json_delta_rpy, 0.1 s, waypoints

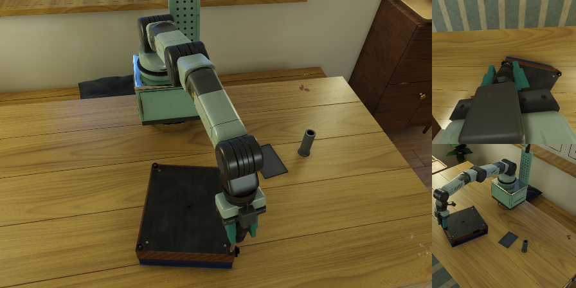R 710 88 276, 18 8 -98, 15 -99 -5, 38. Camera 1063 -76 973, -66 17 -73, 20 98 5

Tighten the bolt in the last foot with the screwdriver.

{"arm": {"position": {"x": -0.7, "y": -0.3, "z": 2.0}, "rotation": {"roll": -0.1, "pitch": -0.1, "yaw": -0.1}, "grip": 0.00}}
